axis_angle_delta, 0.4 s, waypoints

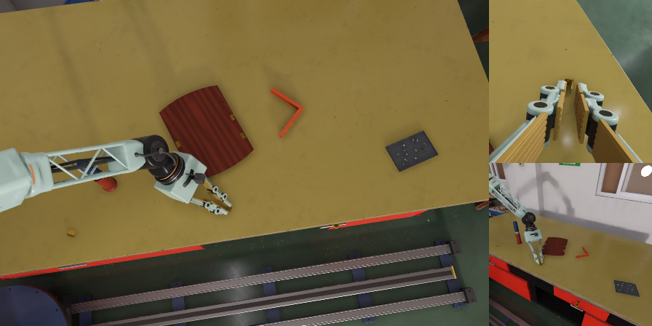R 346 -965 29, -32 -48 -82, -83 55 0, 14. Base. Camera 102 -1008 1235, 29 -4 -95, -15 -99 -1

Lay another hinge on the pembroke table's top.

position: 0.0 0.0 -0.1; gripper: 0.0
base: 0.0 0.0 0.0
